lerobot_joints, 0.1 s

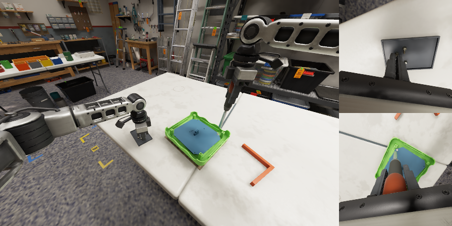R joints 120 49 -112 88 109 -92 140, 481 -282 245, 0 0 -100, -97 25 0, 35. L joints 78 19 -92 72 81 -81 -23, 515 83 17, 0 0 -100, 97 23 0, 3. Torso joints 343. Base. Head -6 38. Camera 127 -9 468, 78 -8 -62, -10 -99 0
{"right_j1.pos": 120.4, "right_j2.pos": 48.7, "right_j3.pos": -112.1, "right_j4.pos": 87.8, "right_j5.pos": 109.2, "right_j6.pos": -92.4, "right_j7.pos": 140.2, "right_grip.pos": 31, "left_j1.pos": 77.9, "left_j2.pos": 19.1, "left_j3.pos": -92.0, "left_j4.pos": 72.1, "left_j5.pos": 80.8, "left_j6.pos": -80.7, "left_j7.pos": -23.0, "left_grip.pos": 3, "t1.pos": 342.6, "forward.pos": 0.0, "left.pos": 0.0, "turn_left.pos": 0.0, "pan.pos": -5.9, "tilt.pos": 38.0}

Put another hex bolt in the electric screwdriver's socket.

{"right_j1.pos": 123.8, "right_j2.pos": 50.8, "right_j3.pos": -111.7, "right_j4.pos": 92.5, "right_j5.pos": 110.7, "right_j6.pos": -94.4, "right_j7.pos": 143.1, "right_grip.pos": 0, "left_j1.pos": 80.2, "left_j2.pos": 20.2, "left_j3.pos": -89.2, "left_j4.pos": 73.3, "left_j5.pos": 83.9, "left_j6.pos": -84.2, "left_j7.pos": -19.8, "left_grip.pos": 4, "t1.pos": 343.3, "forward.pos": -0.1, "left.pos": 0.0, "turn_left.pos": 0.0, "pan.pos": -6.0, "tilt.pos": 38.0}
